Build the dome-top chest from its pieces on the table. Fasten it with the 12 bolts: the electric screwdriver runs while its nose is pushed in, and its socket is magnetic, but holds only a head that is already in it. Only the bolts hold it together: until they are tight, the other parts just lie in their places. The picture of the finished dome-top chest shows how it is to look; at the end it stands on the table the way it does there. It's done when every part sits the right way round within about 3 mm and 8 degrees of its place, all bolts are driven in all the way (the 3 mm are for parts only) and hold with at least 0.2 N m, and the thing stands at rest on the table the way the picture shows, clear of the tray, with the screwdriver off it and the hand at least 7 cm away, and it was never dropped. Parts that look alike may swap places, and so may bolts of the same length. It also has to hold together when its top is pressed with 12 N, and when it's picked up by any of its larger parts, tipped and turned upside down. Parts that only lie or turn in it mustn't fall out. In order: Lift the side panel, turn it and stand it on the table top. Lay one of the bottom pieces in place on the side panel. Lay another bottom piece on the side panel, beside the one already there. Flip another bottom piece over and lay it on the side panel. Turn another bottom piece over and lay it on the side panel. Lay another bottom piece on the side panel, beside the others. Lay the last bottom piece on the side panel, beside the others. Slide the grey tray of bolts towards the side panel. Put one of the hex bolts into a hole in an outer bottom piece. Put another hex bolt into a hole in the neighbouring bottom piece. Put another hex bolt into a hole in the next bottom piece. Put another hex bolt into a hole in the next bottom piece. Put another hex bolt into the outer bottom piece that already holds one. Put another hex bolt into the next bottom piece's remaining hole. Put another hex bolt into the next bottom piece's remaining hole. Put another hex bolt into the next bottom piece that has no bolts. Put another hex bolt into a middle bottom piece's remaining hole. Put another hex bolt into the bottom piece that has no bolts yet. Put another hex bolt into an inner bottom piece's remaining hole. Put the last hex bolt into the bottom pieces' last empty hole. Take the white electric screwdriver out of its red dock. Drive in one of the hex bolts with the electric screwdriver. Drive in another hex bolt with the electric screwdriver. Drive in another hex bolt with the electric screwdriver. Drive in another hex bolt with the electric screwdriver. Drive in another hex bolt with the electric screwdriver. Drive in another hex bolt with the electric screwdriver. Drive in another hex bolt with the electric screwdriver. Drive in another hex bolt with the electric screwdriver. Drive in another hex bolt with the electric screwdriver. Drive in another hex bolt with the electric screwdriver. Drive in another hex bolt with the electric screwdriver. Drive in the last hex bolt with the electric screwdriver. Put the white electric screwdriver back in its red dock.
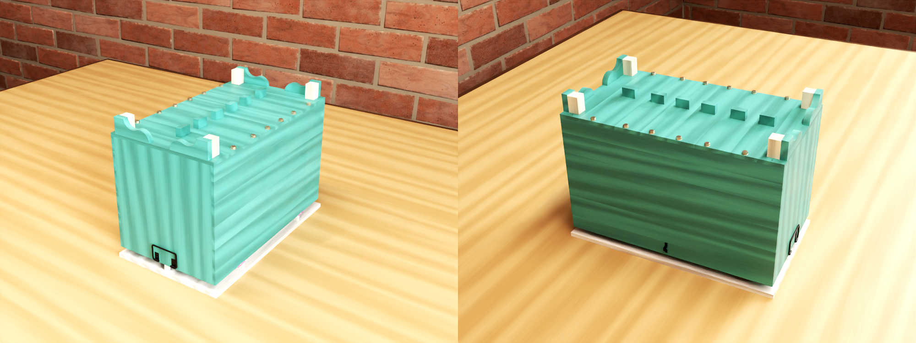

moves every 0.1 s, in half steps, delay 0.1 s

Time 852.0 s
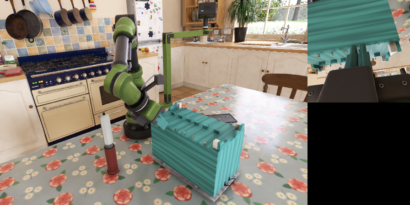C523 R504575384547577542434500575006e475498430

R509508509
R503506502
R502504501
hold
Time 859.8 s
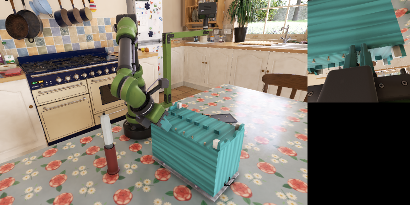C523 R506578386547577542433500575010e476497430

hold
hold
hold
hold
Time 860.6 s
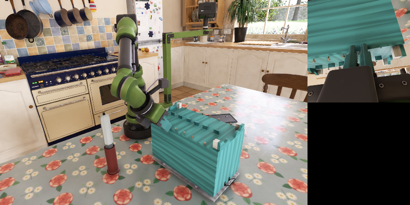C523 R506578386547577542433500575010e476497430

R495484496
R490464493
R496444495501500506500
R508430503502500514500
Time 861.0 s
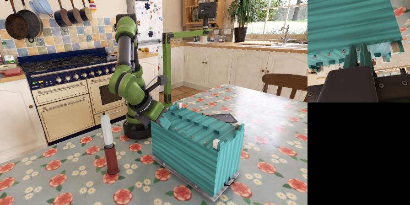C523 R505575385547577542433500575010e475497431

R532438521501498523500
R556460539501498533500
R569482551500500534500
R571494555498500533500
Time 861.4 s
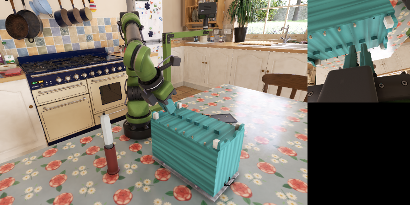C523 R511563389534584543434489574010e478495438

R571502559498500533500
R571506562496502532500
R571510562495504531500
R570512561493504530500
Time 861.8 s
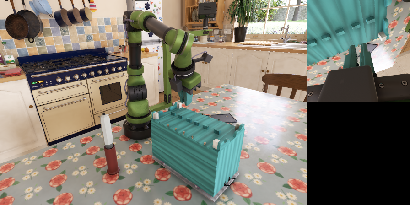C523 R527563402512591541439475575010e481494444

R570514561493504527500
R567518561491504526500
R566522563492504524500
R566526566491504523500
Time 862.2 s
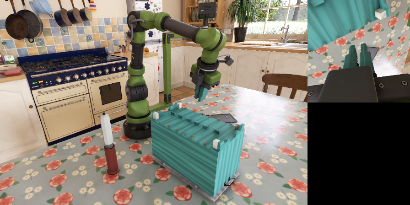C523 R541566416494593535447467578010e487494444

R566528566491506523500
R565528567489506522500
R564530569489506519500
R564532569487508518500
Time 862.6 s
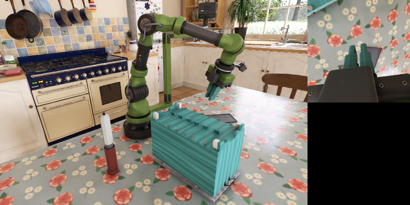C523 R555572430478593529456464583010e497498440

R562534568488508516500
R562536570487508515500
R562538570485510514500e574542504
R560540571486510512500
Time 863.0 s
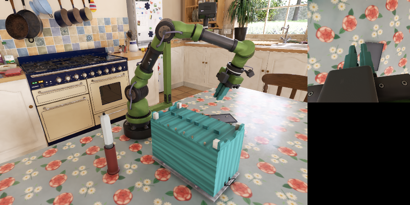C523 R568579445468592521465468588010e513504439

R557542571486512512500
R556546573485512511500
R554548572484512508500
R552550571484512505500
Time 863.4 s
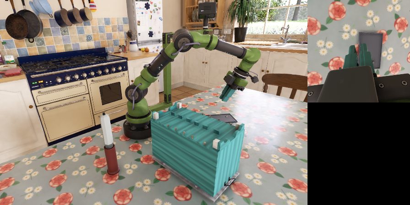C523 R581588461460591514475475594010e529515444

R551552569482512504500
R549556568482512504500
R541562562480512503500
R531568550480512503500
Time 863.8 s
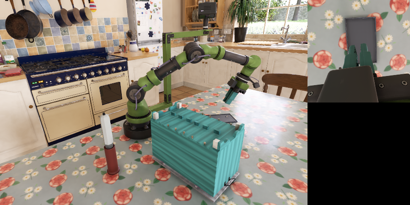C523 R591599476457590505485487598010e542530456

R517562527484508505500
R506550509489504505500
R502530501493502502500
R501510498497500500500
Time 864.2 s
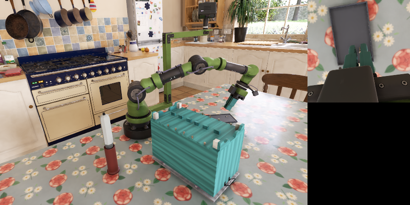C523 R595612484454589497491499600010e548544466

hold
hold
hold
hold
hold
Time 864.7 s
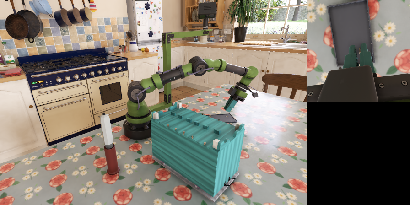C523 R595613483454589496491500600010e549545466

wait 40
R500504500
R498516499
R498526499
R498530499
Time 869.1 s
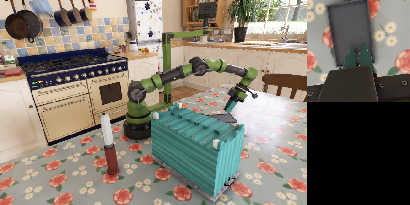C523 R595615483454589496491500600010e549545466

R500526500
R500520500
R500512500
R500508500
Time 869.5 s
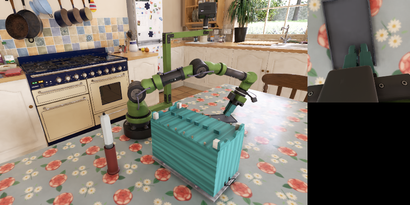C523 R595620483454589496491500600010e550548466

R501506498
R501504498
R500502500
R500502500500502500490
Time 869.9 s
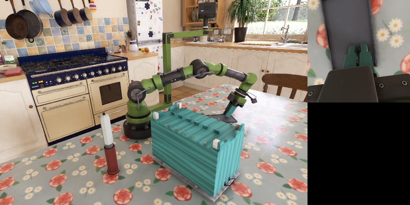C523 R595621483454589496491500600010e550548466

hold
R500500500500500500500
hold
hold
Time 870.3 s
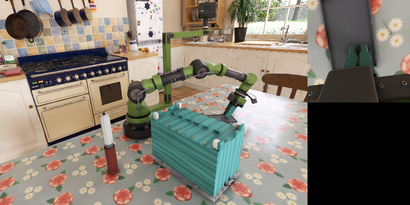C523 R595622483454589496491500600008e550548466

hold
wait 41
R500490500
R500470500
R499444494503500500500e491470489
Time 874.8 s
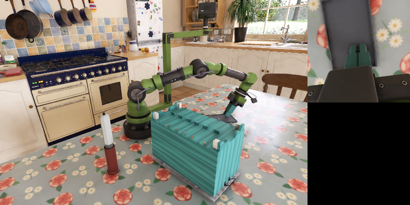C523 R595620483454589496491500600006e550548466

R494422488504498501500
R483414473510496500500
R470416456516492502500
R459424440522490501500
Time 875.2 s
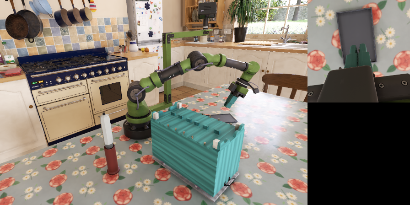C523 R592604479454589500489494599006e546538462

R452434433523490499500
R449442431522490497500
R446446431521488495500e437436441
R444448431520488493500
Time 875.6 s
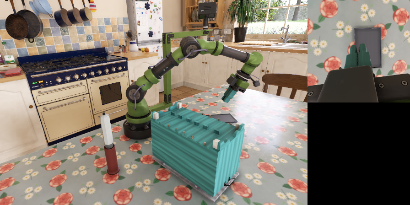C523 R583590465455589511481479596006e536521450

R442452430520490490500
R441456432521490488500
R439458431519490487500
R436460431518492486500
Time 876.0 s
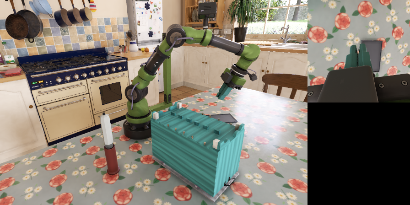C523 R570580450462590521472467590006e520509440

R432464433519494484500
R431466435517494483500
R432468438515494479500
R432470438515494479500
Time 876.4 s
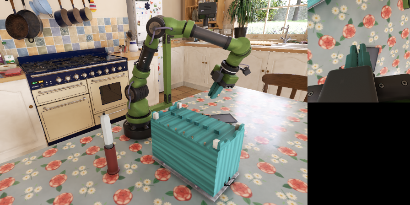C523 R556572435472591531463460584006e503500438

R432472438514496478500
R430476439512496477500
R428480440513498475500
R427484441512498474500
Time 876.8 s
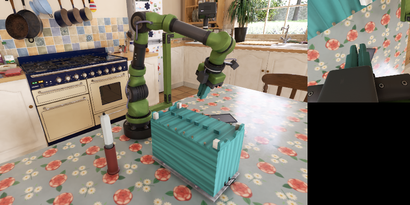C523 R542567422487591540453459578006e489495442

R427486444510498473500
R427490444508498472500
R426494446507500470500
R425498447507500470500
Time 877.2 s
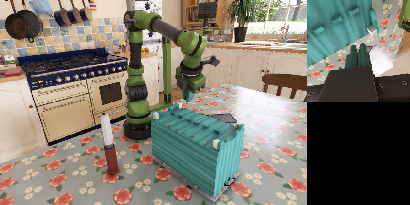C523 R526564409506588547444464575006e482494445

R423500446505500469500
R423502446504502468500
R423504449502502467500
R423508453502502464500
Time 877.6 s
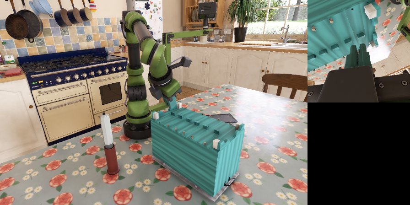C523 R510564397527582550438475574006e479494442

R423512456498504462500
R435522467500504460500
R456538483502500460500
R481546499502498467500
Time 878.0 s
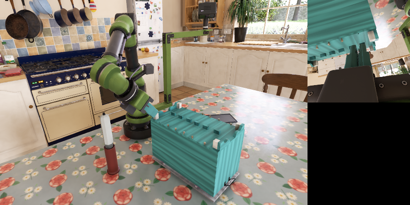C523 R495568389551570550435493576006e474496433

R505542511503498480500
R514528515503498490500e491506489
R509512509
hold
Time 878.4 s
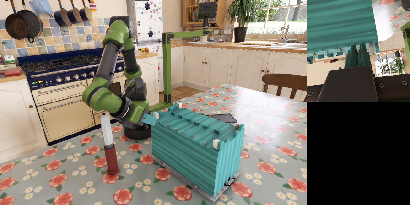C523 R495575391559561552434501575006e471499427

hold
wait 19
R502502501
R513504509
R526506519
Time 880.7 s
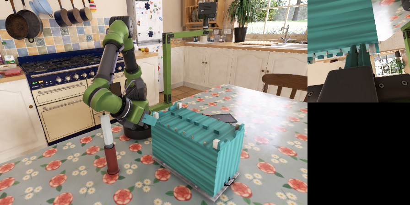C523 R495575391559562552434501575006e471499427

R523506517
R510508510
R502506504
R502504501
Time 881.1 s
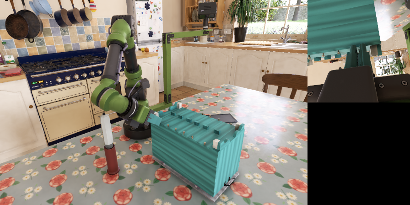C523 R499577394559562552434501575006e472498429

R502504501
hold
R500502500
R501500498
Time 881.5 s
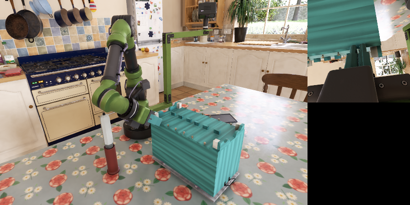C523 R499578395559562552434501575006e472498428

hold
R502500501
R500500503
R498502503
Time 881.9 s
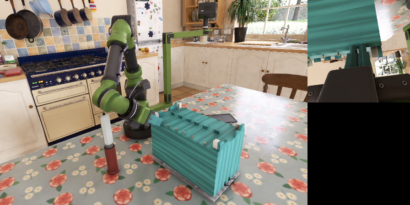C523 R500578395559562552434501575006e472498428

R496502499
R495502496
R498502496
R501502498
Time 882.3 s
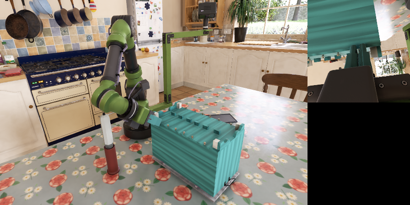C523 R499578394559561552434501575006e472498428

R503502500
R504502501
R502502504
hold
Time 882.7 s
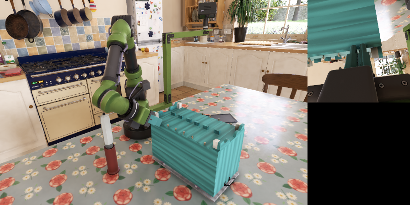C523 R499578394559562552434500575006e472498428

R499502502
R497502500
hold
R500504500
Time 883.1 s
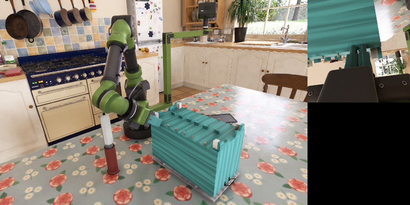C523 R499578395559561552434501575006e472498428

hold
hold
hold
hold
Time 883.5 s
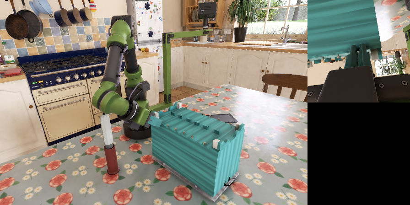C523 R499579395559562552434501575006e472498428

hold
hold
hold
hold
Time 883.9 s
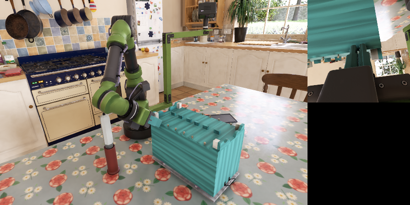C523 R499579395559562552434501575006e472498428

hold
hold
hold
hold
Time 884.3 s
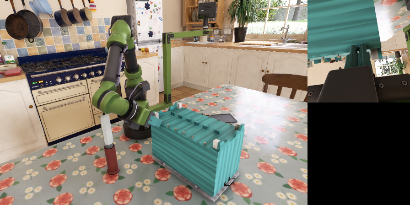C523 R499579395559562552434501575006e472498428

hold
hold
hold
hold
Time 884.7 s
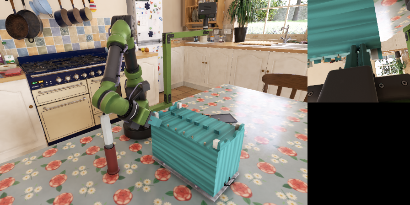C523 R499579395559562552434501575006e472498428

hold
hold
hold
hold
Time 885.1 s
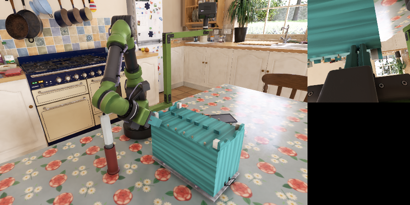C523 R499579395559562552434501575006e472498428

hold
hold
hold
hold
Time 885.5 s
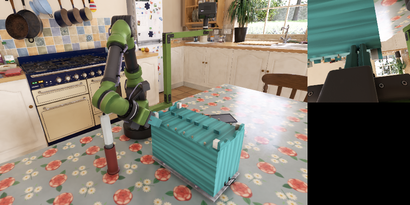C523 R499579395559562552434501575006e472498428

hold
hold
hold
hold
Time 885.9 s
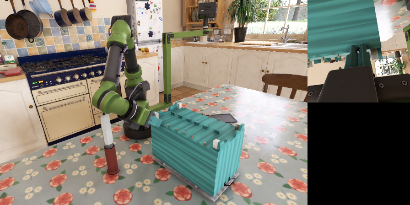C523 R499579395559562552434501575006e472498428

hold
hold
hold
hold
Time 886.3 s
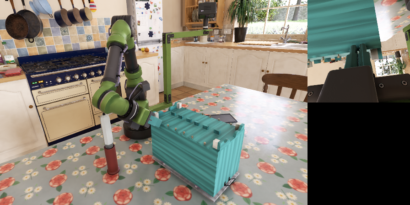C523 R499579395559562552434501575006e472498428

hold
hold
hold
hold
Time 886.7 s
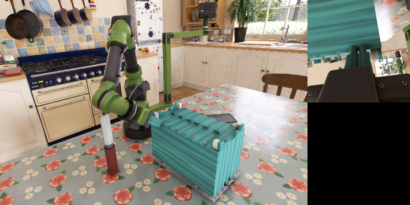C523 R499579395559562552434501575006e472498428

hold
hold
hold
hold
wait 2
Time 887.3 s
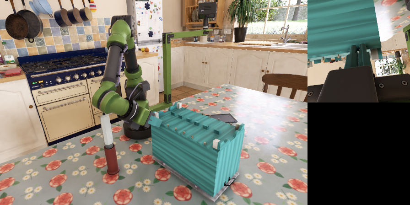C523 R499579395559562552434501575006e472498428

hold
hold
hold
hold
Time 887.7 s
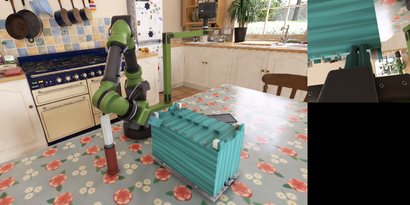C523 R499579395559562552434501575006e472498428

hold
hold
hold
hold
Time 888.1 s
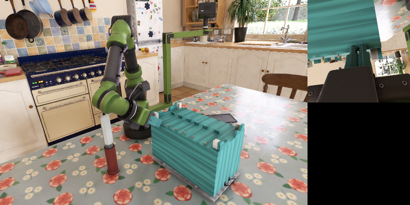C523 R499579395559562552434501575006e472498428

hold
hold
hold
hold
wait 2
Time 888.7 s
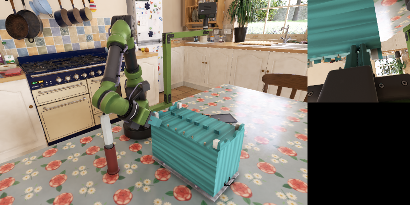C523 R499579395559562552434501575006e472498428

hold
hold
hold
hold
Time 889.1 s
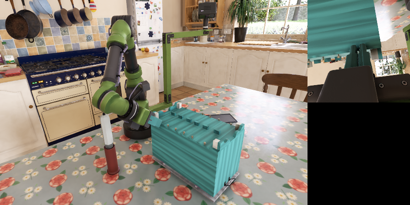C523 R499579395559562552434501575006e472498428

hold
hold
hold
hold
hold
